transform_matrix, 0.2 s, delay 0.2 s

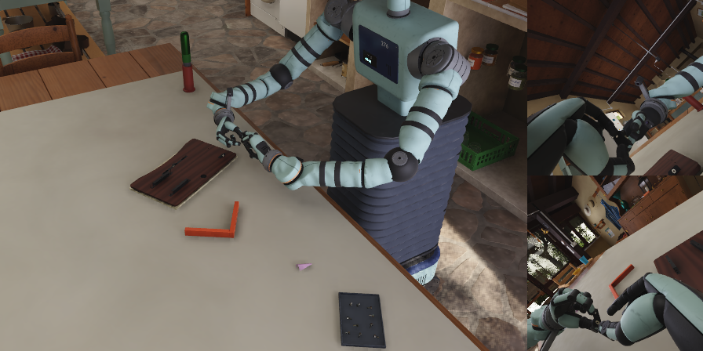R 565 -48 114, -36 93 -10, 93 34 -17, 4, tips 13 27 104, 13 51 105, 5 37 63. L 565 -17 112, 20 -82 -53, -21 49 -84, 8, tips 15 -23 92, 15 -50 92, 6 -38 53. Base. Camera 1173 1195 1003, -39 -70 -59, -88 48 0
right matrix: 0.128 0.926 -0.356 0.565 0.155 0.336 0.929 -0.048 0.980 -0.174 -0.101 0.114; gripper: 0.004; thumb: 0.013 0.027 0.104; index: 0.013 0.051 0.105; middle: 0.005 0.037 0.063
left matrix: -0.956 -0.214 0.199 0.565 -0.282 0.493 -0.823 -0.017 0.078 -0.844 -0.531 0.112; gripper: 0.008; thumb: 0.015 -0.023 0.092; index: 0.015 -0.050 0.092; middle: 0.006 -0.038 0.053
base: 0.000 0.000 0.000

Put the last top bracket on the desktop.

right matrix: 0.136 0.921 -0.365 0.560 0.172 0.341 0.924 -0.034 0.976 -0.188 -0.112 0.113; gripper: 0.005; index: 0.013 0.052 0.105
left matrix: -0.956 -0.214 0.199 0.565 -0.281 0.493 -0.823 -0.017 0.078 -0.843 -0.532 0.112; gripper: 0.000; thumb: 0.015 -0.030 0.089; index: 0.016 -0.044 0.088; middle: 0.006 -0.038 0.054
